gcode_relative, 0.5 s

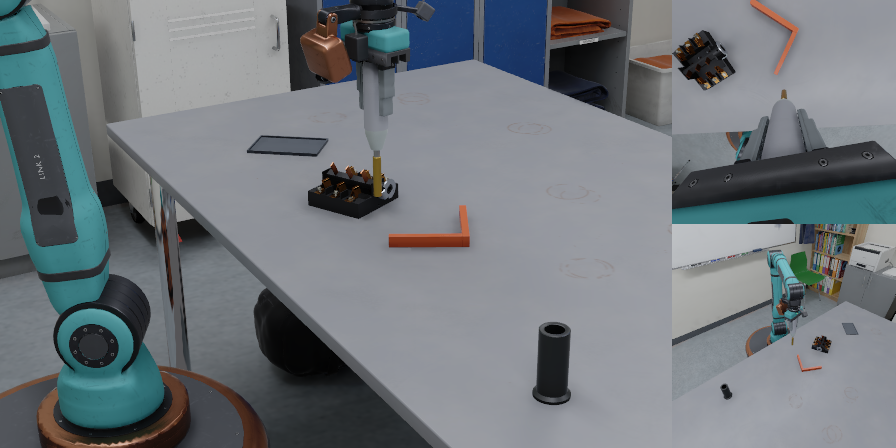R 281 -408 256, 0 0 -100, -40 -92 0, 38. Base. Camera -1161 -1178 764, 79 47 -40, 49 -87 -3

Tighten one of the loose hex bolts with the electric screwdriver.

G91 G1 X57.8 Y85.4 Z-21.8 A0.0 B0.1 C8.1 S0.0
